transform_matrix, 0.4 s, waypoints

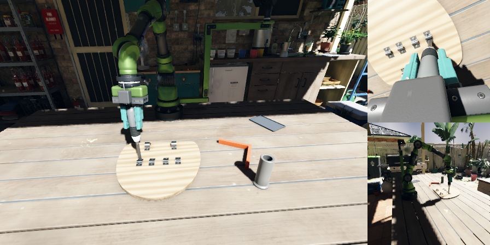R 415 -104 164, 16 -4 -99, -21 -98 0, 32. Camera 906 29 422, -88 5 -47, 7 100 -2
matrix: 0.965 -0.212 0.157 0.415 -0.209 -0.977 -0.035 -0.104 0.161 0.001 -0.987 0.164; gripper: 0.032

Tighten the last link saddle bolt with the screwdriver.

matrix: 0.972 -0.165 0.165 0.415 -0.164 -0.986 -0.023 -0.104 0.166 -0.005 -0.986 0.172; gripper: 0.000
